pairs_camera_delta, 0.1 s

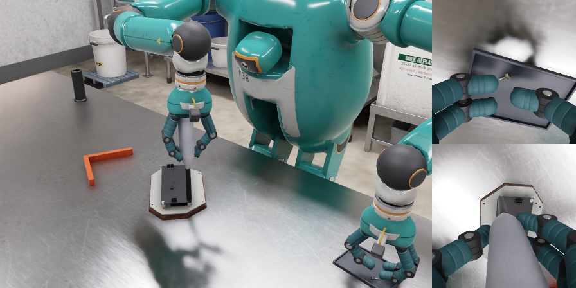R -59 16 939, -6 88 46, -97 6 -23, 18, tips 0 -17 143, 12 20 145, -12 16 145. L 295 232 814, 4 84 54, -84 -27 48, 10, tips 0 14 129, 12 -13 131, -12 -13 131. Base. Camera 608, -1 -88 -47

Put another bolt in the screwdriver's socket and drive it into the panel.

R: position x=+0 y=+4 z=+2 grip=-15 thumb thumb_x=+0 thumb_y=+26 thumb_z=-14 index index_x=+0 index_y=-27 index_z=-13 middle middle_x=+0 middle_y=-18 middle_z=-7 | L: position x=+0 y=+0 z=+0 thumb thumb_x=+0 thumb_y=+0 thumb_z=+0 index index_x=+0 index_y=+0 index_z=+0 middle middle_x=+0 middle_y=+0 middle_z=+0
